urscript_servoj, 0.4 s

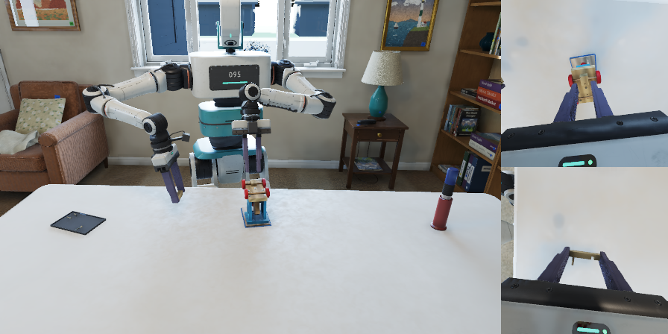R joints 69 66 -82 112 -97 72 -26, 425 -266 71, 8 20 -98, 95 -32 1, 65. L joints 74 13 -75 103 -123 100 77, 468 -7 159, 33 -4 -94, 10 99 0, 29. Torso joints 350. Base. Camera 1511 -280 642, -89 22 -40, 24 97 0
servoj([1.2046, 1.1550, -1.4297, 1.9530, -1.6934, 1.2491, -0.4606]) # right
rq_move(125) # right
servoj([1.2886, 0.2296, -1.3078, 1.8060, -2.1392, 1.7464, 1.3355]) # left
rq_move(198) # left
set_torso([0.350])
set_base([0.000, 0.000, 0.0000])

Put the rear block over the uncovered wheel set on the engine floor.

servoj([1.2390, 1.1920, -1.2987, 1.9479, -1.4653, 1.1787, -0.7112]) # right
rq_move(145) # right
servoj([1.3148, 0.3119, -1.0882, 1.8351, -1.9366, 1.6660, 1.2201]) # left
rq_move(180) # left
set_torso([0.351])
set_base([0.000, 0.000, -0.0004])
